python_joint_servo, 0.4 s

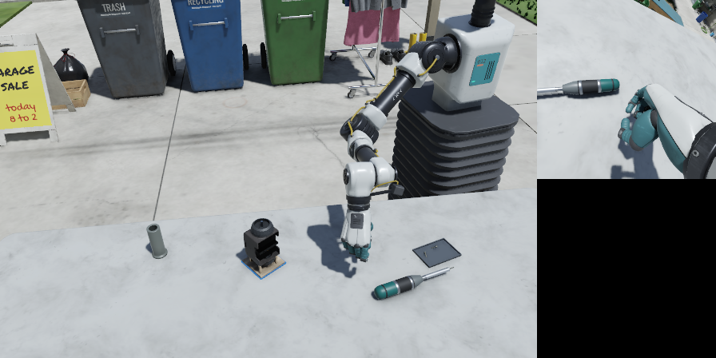R joints 23 52 80 46 -76 28, 487 -568 833, -9 24 -97, 83 -52 -21, 3, tips 18 33 106, 18 60 108, 7 43 74, -10 41 66, -21 39 59. Torso joints 288. Base. Camera 1325 -998 1750, -80 16 -58, 24 97 -6
arm.servo_j([0.401, 0.916, 1.403, 0.811, -1.328, 0.495])
arm.gripper.move(0.003)
arm.move_thumb(0.018, 0.033, 0.106)
arm.move_index(0.018, 0.060, 0.108)
arm.move_middle(0.007, 0.043, 0.074)
arm.move_ring(-0.010, 0.041, 0.066)
arm.move_little(-0.021, 0.039, 0.059)
torso.move(0.288)
base.move(0.000, 0.000, 0.000)

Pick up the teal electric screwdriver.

arm.servo_j([0.520, 0.792, 1.361, 0.753, -1.308, 0.176])
arm.gripper.move(0.004)
